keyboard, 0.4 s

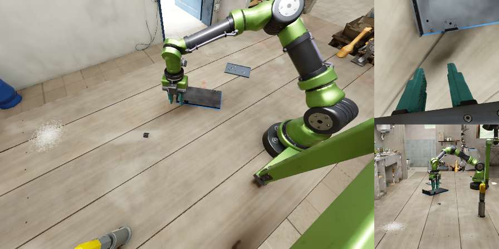R -48 456 402, -1 100 -4, 98 0 -18, 34. Camera 531, 0 85 52, 100 0 0

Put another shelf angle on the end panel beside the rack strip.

> a64 r3 s57 k4 q1 j1
